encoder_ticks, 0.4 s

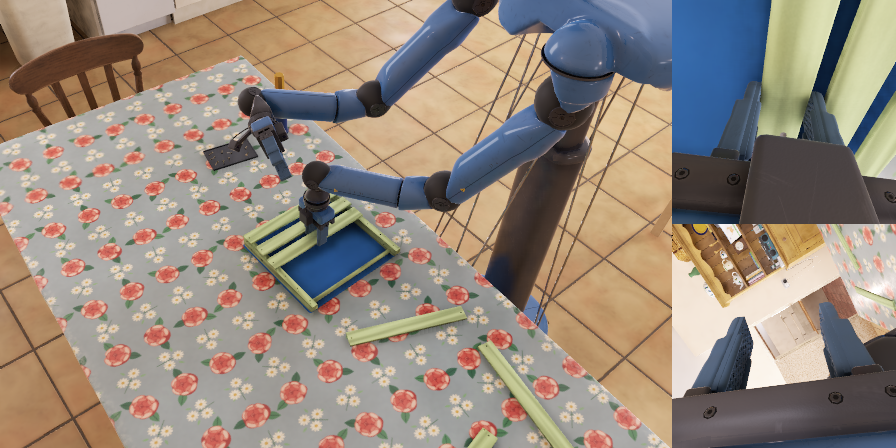R joints 5 33 69 84 -103 -152, 599 -47 328, -10 98 -15, -29 -18 -94, 58. L joints -33 26 62 0 -88 58, 506 -64 41, 1 0 -100, 41 -91 1, 39. Torso joints 717. Base. Camera 818 1112 1414, -20 -64 -74, -96 27 2
2108,2421,2829,3001,876,319,58,1670,2344,2754,2047,1050,2704,39,717,0,0,2048

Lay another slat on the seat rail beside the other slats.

2110,2420,2831,3002,875,319,58,1665,2347,2751,2047,1049,2703,25,717,0,0,2048
